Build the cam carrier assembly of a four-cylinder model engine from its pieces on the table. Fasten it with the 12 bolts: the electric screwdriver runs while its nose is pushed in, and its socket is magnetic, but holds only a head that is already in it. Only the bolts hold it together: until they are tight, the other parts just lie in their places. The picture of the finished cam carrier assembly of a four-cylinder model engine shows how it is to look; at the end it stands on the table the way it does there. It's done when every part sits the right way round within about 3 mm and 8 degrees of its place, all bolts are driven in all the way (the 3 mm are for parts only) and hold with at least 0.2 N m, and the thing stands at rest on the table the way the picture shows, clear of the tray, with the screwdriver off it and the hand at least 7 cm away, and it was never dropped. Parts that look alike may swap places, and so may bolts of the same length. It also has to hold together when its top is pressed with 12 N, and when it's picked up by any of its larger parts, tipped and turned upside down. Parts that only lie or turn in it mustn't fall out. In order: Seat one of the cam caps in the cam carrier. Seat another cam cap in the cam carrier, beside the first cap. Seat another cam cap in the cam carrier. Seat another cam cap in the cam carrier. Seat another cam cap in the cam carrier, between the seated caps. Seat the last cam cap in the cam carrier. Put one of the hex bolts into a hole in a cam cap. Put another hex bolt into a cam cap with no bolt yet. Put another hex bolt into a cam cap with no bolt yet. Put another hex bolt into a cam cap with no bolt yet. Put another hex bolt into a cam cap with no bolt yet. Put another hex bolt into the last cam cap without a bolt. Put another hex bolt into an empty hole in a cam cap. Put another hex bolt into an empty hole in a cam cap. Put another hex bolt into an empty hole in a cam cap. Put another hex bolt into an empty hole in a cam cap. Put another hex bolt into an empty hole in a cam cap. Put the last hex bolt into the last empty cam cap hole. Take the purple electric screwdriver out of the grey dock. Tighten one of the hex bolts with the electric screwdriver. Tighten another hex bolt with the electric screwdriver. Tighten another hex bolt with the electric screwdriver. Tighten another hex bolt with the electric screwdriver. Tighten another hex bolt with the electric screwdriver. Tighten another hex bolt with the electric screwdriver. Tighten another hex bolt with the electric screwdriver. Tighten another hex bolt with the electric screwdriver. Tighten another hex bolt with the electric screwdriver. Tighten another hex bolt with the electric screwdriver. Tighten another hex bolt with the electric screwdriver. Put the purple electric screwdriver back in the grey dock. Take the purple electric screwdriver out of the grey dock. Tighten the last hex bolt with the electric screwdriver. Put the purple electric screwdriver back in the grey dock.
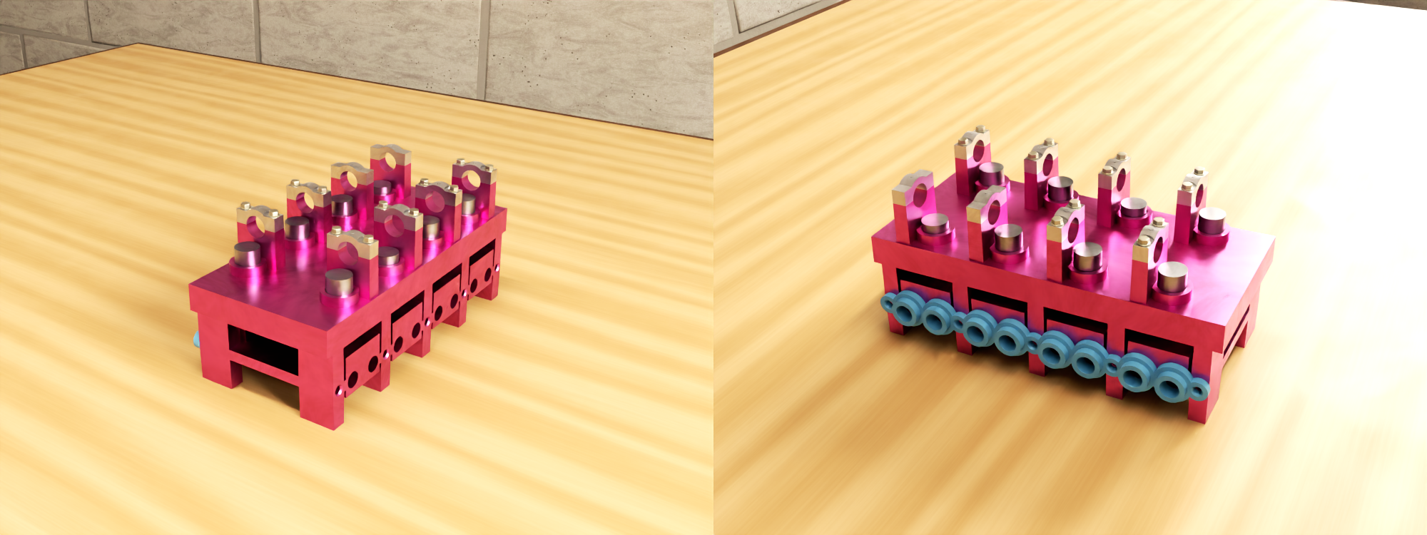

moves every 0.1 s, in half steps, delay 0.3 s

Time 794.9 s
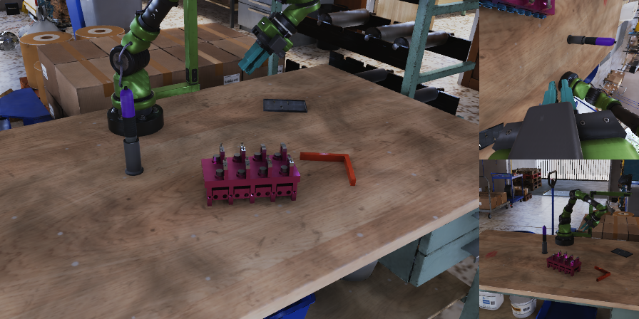C529 R504595544433571480435431469012e467539566

R514502541455472506500
R520508543454472497500
R528516545455472490500
R536526551457472484500
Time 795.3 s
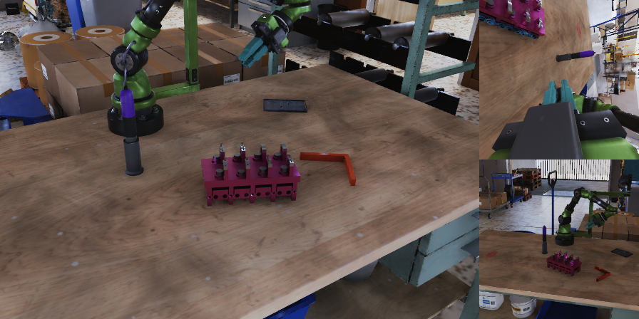C529 R505594552437554444446418482012e468538577

R543538559463472476500
R548548565469472468500e538534522
R550556569478476463500
R550560572488480460500
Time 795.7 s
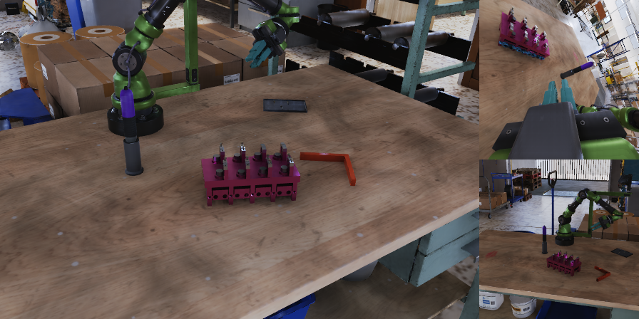C529 R512599564457537418439421496012e473542586

R548562578498486458500
R546564581506490457500
R542564583515494458500
R540562585520500458500e536552503
